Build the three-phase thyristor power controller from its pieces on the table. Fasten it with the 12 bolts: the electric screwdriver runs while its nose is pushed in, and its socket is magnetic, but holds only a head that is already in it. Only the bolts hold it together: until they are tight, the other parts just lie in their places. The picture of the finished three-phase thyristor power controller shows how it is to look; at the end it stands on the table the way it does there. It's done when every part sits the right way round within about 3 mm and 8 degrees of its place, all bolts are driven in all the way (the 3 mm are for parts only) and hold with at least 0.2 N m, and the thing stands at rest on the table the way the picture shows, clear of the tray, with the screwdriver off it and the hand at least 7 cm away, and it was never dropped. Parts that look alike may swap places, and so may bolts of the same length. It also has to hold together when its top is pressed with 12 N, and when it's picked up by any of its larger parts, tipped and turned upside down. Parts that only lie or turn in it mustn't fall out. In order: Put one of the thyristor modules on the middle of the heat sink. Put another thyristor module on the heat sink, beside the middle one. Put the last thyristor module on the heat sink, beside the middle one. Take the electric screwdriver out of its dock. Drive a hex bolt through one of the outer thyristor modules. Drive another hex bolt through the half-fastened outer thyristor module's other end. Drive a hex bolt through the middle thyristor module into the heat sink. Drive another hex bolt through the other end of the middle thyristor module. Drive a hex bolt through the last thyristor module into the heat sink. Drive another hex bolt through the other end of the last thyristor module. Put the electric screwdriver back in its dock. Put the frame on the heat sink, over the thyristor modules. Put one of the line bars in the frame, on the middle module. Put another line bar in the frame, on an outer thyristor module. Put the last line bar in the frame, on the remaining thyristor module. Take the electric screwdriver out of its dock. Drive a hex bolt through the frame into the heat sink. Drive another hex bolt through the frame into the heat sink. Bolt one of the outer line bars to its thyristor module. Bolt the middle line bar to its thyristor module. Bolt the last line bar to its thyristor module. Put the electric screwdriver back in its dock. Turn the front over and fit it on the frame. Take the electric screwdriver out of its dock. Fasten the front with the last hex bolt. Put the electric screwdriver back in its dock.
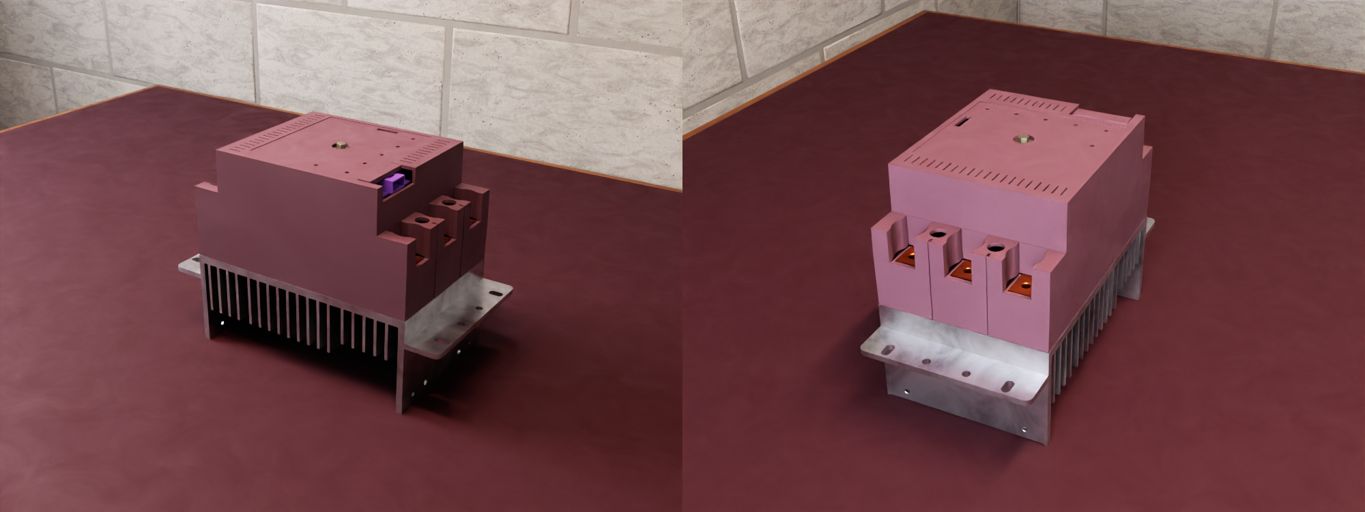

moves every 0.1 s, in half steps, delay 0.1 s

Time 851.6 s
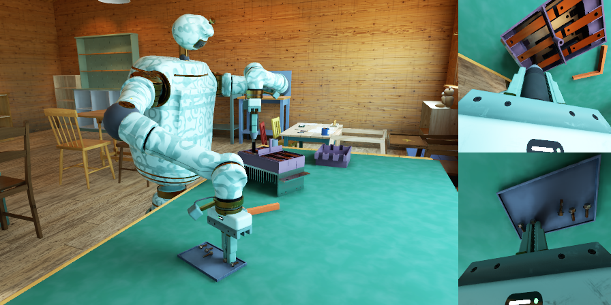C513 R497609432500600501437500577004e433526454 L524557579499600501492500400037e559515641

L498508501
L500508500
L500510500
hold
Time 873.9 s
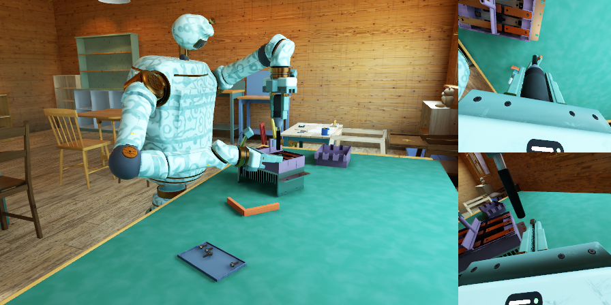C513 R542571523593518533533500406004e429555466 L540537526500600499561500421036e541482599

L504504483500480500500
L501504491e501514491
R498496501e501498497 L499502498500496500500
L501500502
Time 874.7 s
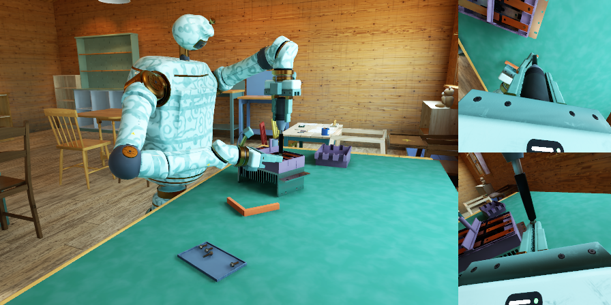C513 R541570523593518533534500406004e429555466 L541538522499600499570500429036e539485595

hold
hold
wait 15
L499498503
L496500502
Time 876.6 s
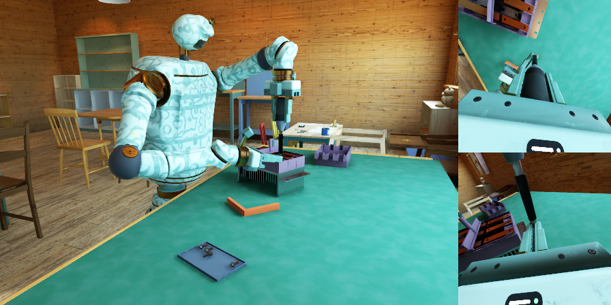C513 R541570523593518533534500406004e429555466 L541539522499600499570500429036e539485595

L496502502500498500500
L498502501500490500500
L498502501500480500500
L498500501499474498500
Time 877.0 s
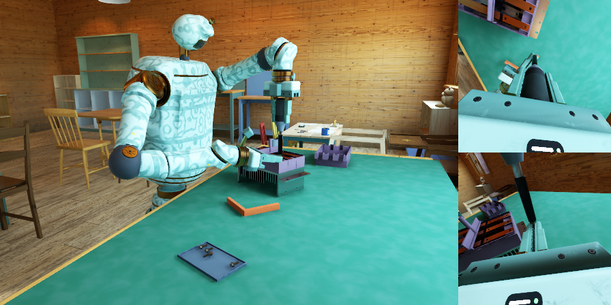C513 R541571523593518533533500406004e429555466 L540539522499600499573500431036e539485595

L498500501499472498500
L500500500500472500500
L500500500500472500500
L498498501500476500500
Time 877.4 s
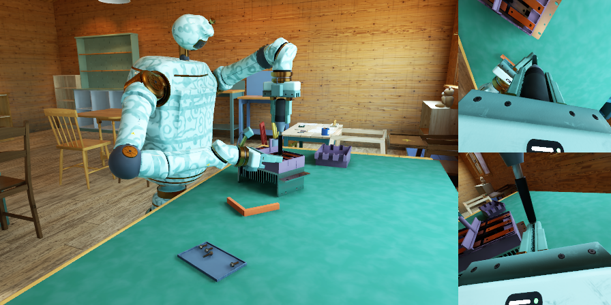C513 R542570523593518533534500406004e429555466 L540540522500600499585500448036e539484595

L499496503499484498500e503504503
Re500500500 L499496503499492498500
hold
L500494500500498500500
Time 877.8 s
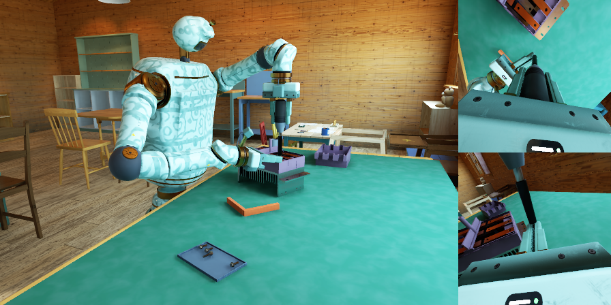C513 R542571522593518533533500406004e429556465 L540540522500600499591500459036e539484595

R496502502500500500500 L498500501
R500500500
hold
hold
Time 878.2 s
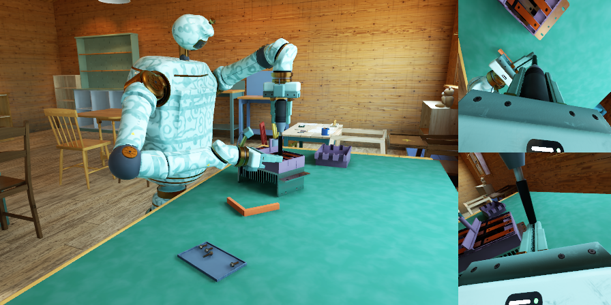C513 R542571522593518533534500406004e429555466 L541540522499600499592500460036e539484595

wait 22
R498500501500500500515
R498500501500500500510
hold
hold
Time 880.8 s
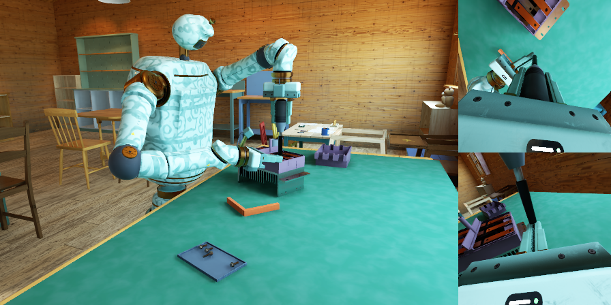C513 R542570523593517533534500406004e429555466 L540540522499600499592500460036e539484595

hold
hold
hold
R496498500
R489498496
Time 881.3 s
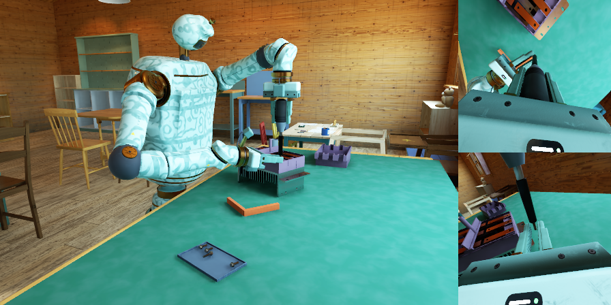C513 R541571523593518533534500406014e429555466 L541540522500600499592500460036e539483595

R478500485497500503500
R469504474495500509500
R460512458492500517500 L501494506
R453520442489498524503 L503490516
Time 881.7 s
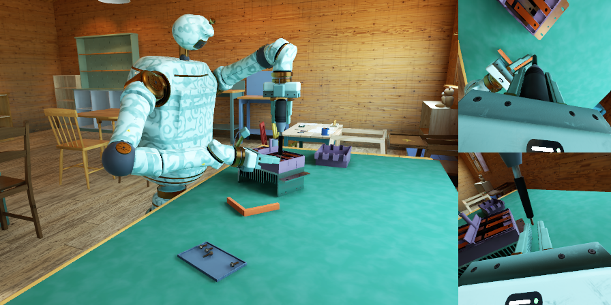C513 R537571519592521533534499406014e425551463 L540540522500600499592500460036e539483595

R453526431485498530500 L510482533
R454532422482498534495 L518474551
R452534418483498536500 L525474568
R452532418483498536500 L525480579
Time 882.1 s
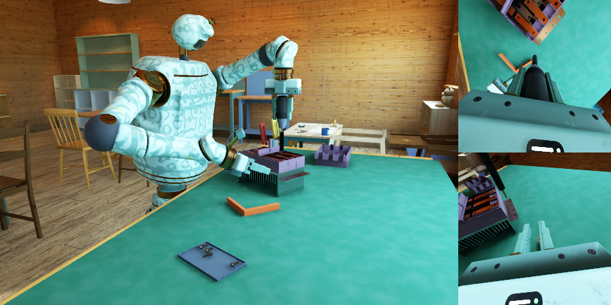C513 R527577505585544530535497407011e419531455 L543537529500600499592499460036e542481602

R452530418481498537500 L527492584
R450528419481498537500 L531504587
R448530420483496538500 L530518581
R449530417483496538500 L525528570
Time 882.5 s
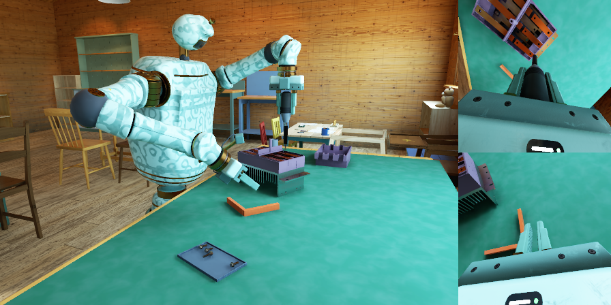C513 R516584486569568524537494407012e413517454 L550536547500600498592499460036e549479620

R449530417483494538500 L518532551
R449528417483494538500 L510536533500500500500
R449528415484496539500e512490497 L504534515
R448528414484496539500 L500528504
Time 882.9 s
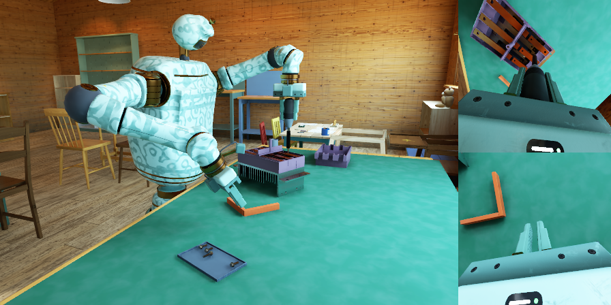C513 R504590468547587517542495410012e411516455 L554543558500600498592499460036e554484631

R449528415483496538500 L498520501
R447526416483496538500 L500514500
R449522422483496536500 L500506500
R454520433486496532500
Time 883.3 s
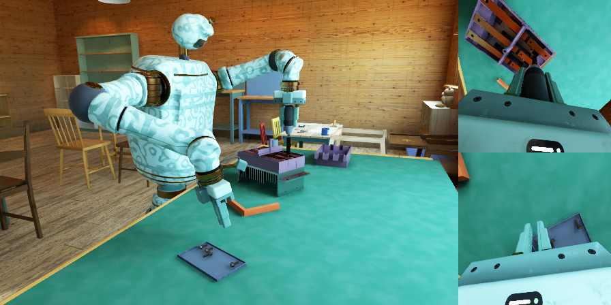C513 R492596450520598508546498411012e414515454 L554549559500600499592500460036e555487631

R463514449489496526500
R474506465493498518500
R486502482
R495500493497500503500 L499496503
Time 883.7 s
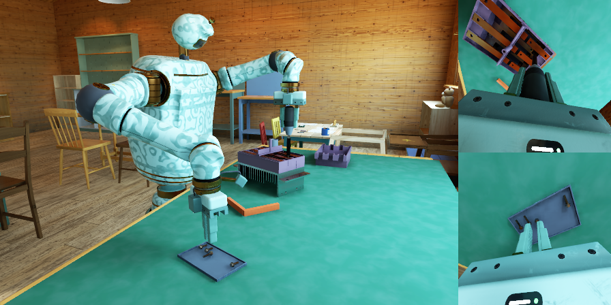C513 R484600438501600501548500413012e419515453 L554549559500600499592500460036e555487631

hold
hold
hold
hold
hold
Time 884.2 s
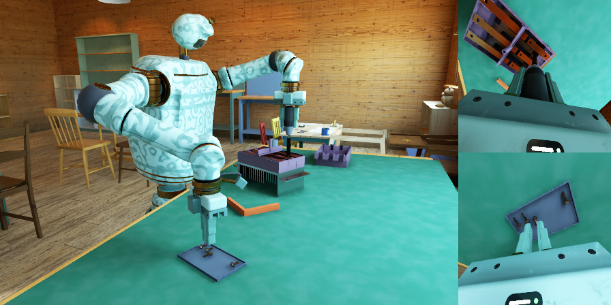C513 R484600437499600500548500413012e419515453 L554549559500600499592500460036e555487632

hold
hold
hold
hold
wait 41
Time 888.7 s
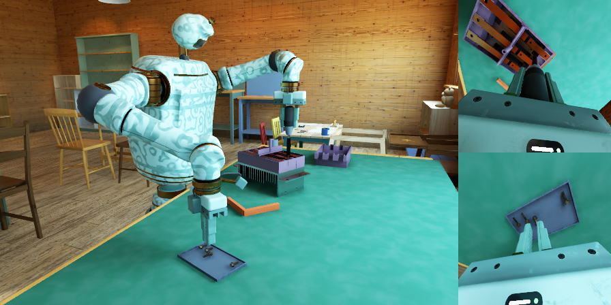C513 R484600437499600500548500413012e419515453 L554549559500600499592500460036e555487632

hold
hold
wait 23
R497502499 L498498501
R495506498 L498500501
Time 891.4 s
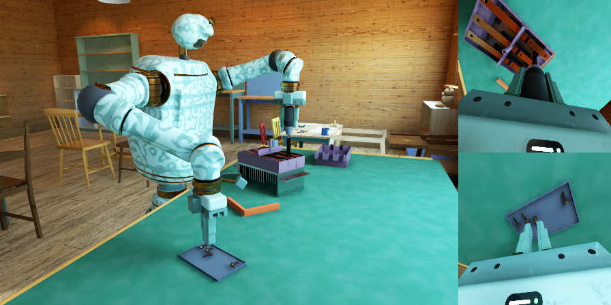C513 R484600437499600500548500413012e419515453 L554549559500600499592500460036e555487632

R489512496 L498504501
R485518491 L497510503
R483524492e500498500 L497514503
R486526493 L497514503
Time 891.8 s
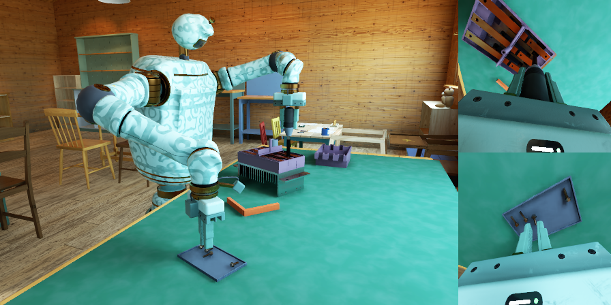C513 R482603436499600500548500413012e418516453 L554551559500600499592499460036e555488632

R491524495 L497512503
R493520499 L498508501
R496512500 L498506501
R498508501 L498504501
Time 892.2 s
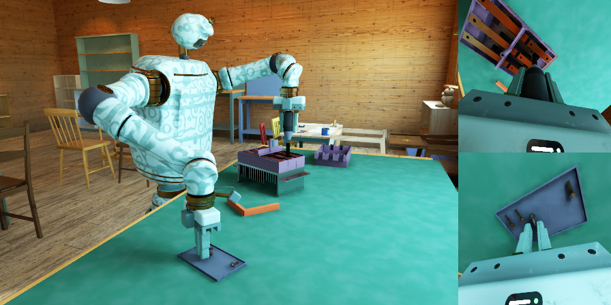C513 R480608435499600500548500413012e419516453 L554554559500600499592500460036e556490632

hold
hold
R500500500499498498488
L500498500
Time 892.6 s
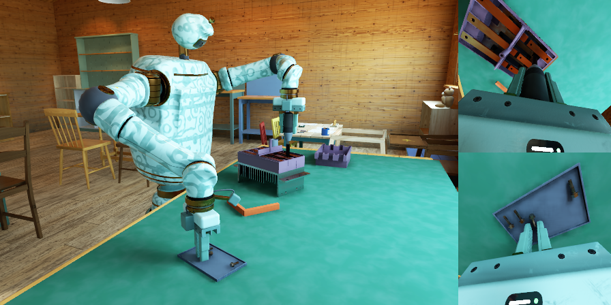C513 R479609435499600500548500412012e420517453 L554555559500600498592499460036e556490632

R498500501500500500500
hold
L498498501
hold
hold
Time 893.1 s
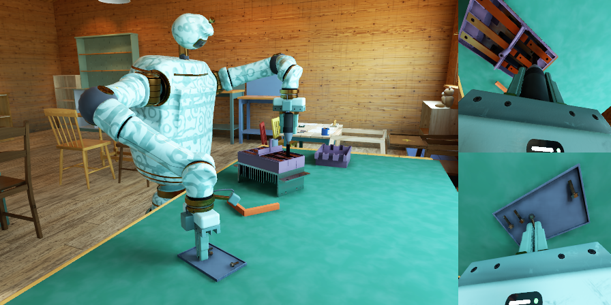C513 R479609435500600499549499413004e420517453 L554555559500600499592500460036e556490632

hold
hold
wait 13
L498502501
L498506501
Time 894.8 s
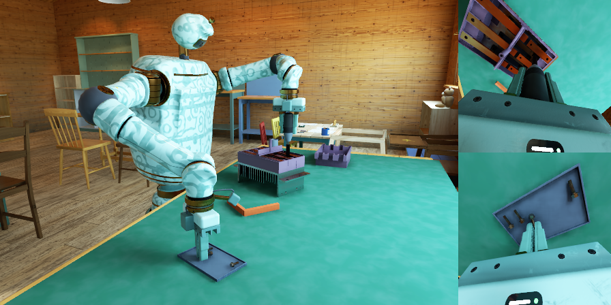C513 R479609435500600499549500413004e420517453 L554555559500600499592500460036e556490632

L500510500
L500510500
L498510501
L498510501
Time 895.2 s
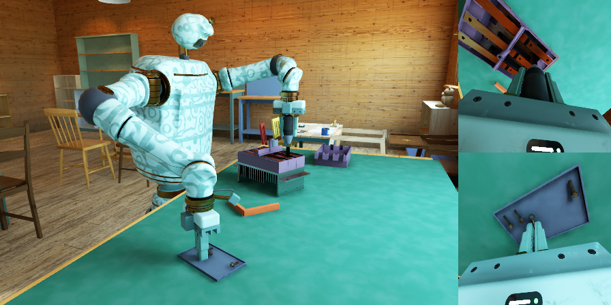C513 R479609435500600499549500413004e420517453 L554558559500600499592500460036e556492631

L498512501
L500510500
hold
L500510500
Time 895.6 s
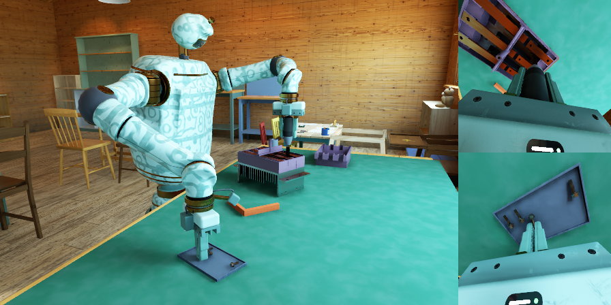C513 R479609435500600499549499413004e420517453 L554559559500600499592499460036e556493631

hold
hold
hold
L499510503
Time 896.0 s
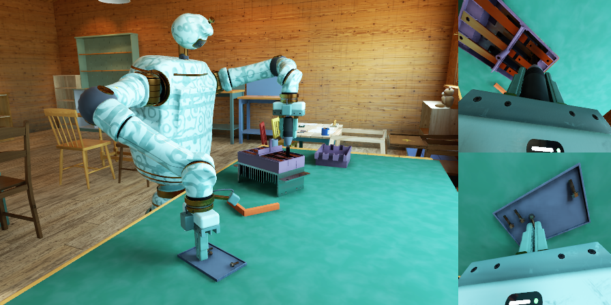C513 R479609435500600499549499413004e420517453 L554559559500600499592499460036e556493631

hold
hold
L500510500
hold
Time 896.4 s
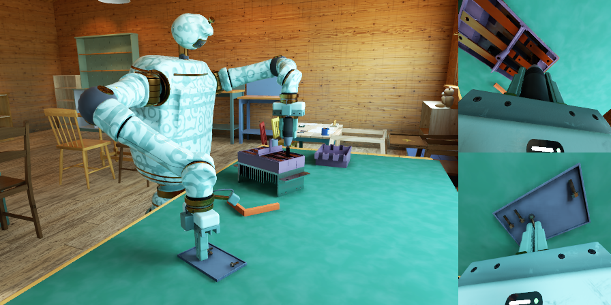C513 R479609435500600499549499413004e420517453 L554559559500600498592499460036e556493632

hold
L498510501
hold
L500510500
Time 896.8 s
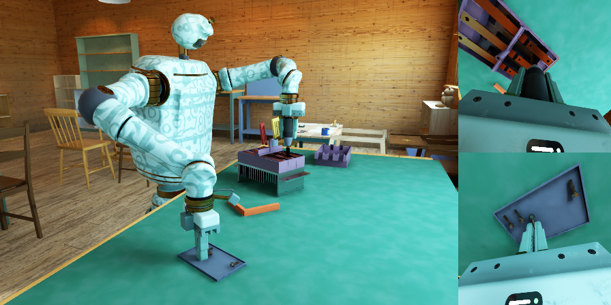C513 R479609435500600499549499413004e420517453 L554559559500600499592499460036e556493631

hold
L501510502
hold
L498510501
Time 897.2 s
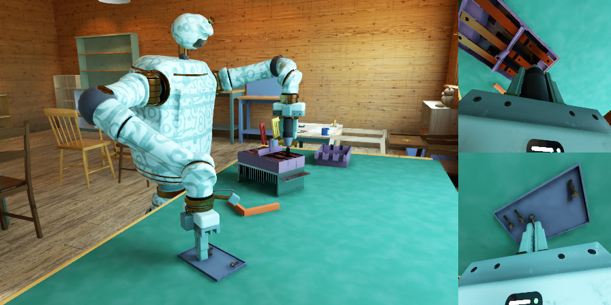C513 R479609435500600499549499413004e420517453 L554560559500600499592499460036e556493631

L498510501
hold
hold
L500510500
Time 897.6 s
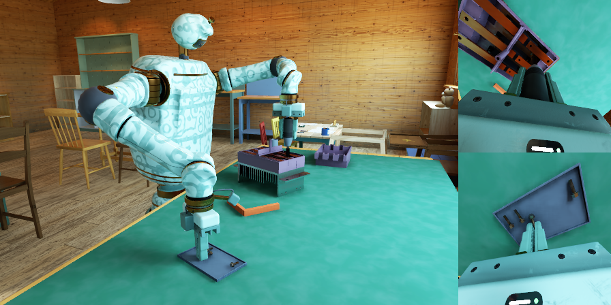C513 R479609435500600499549499413004e420517453 L554560559500600499592499460036e556493631

hold
hold
L499510503
hold
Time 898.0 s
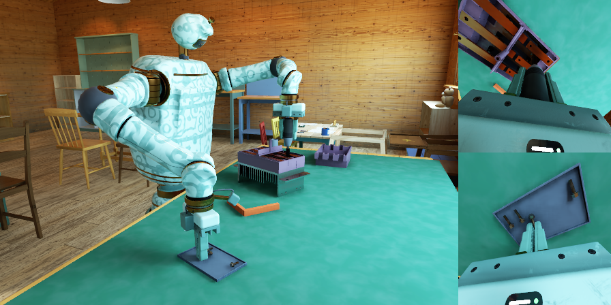C513 R479609435500600499549499413004e420517453 L554560559500600499592499460036e556493631

L500510500
L500510500
hold
hold
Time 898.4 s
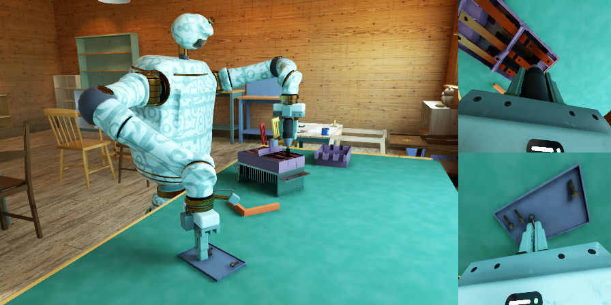C513 R479609435500600499549499413004e420517453 L554560559500600499592499460036e556494631

L498510501
hold
L498512501
hold
